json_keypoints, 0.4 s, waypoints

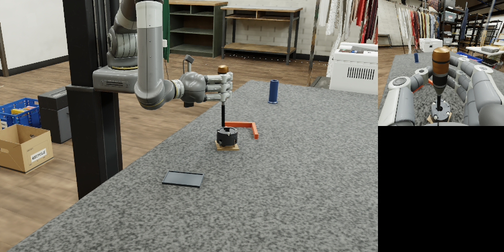R 487 -162 998, 63 78 -3, 78 -63 1, 31, tips 0 -30 175, 30 24 178, 0 24 178, -30 25 177. Base. Camera 740 -1438 1339, -26 90 -36, 96 28 0
{"arm": {"points": [411.3, -255.1, 1002.1, 467.1, -146.0, 997.8, 506.5, -177.9, 998.1], "thumb": [0.0, -29.6, 175.3], "index": [30.3, 23.7, 177.7], "middle": [0.0, 24.4, 178.3], "ring": [-30.3, 25.3, 177.4]}, "base": [0.0, 0.0, 0.000]}

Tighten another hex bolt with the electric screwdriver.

{"arm": {"points": [439.0, -244.7, 997.1, 501.4, -140.8, 1001.9, 528.9, -163.5, 1003.5], "thumb": [0.0, -10.5, 168.6], "index": [30.3, 12.4, 174.8], "middle": [0.0, 11.6, 174.3], "ring": [-30.3, 13.6, 173.7]}, "base": [-0.1, 0.0, 0.000]}
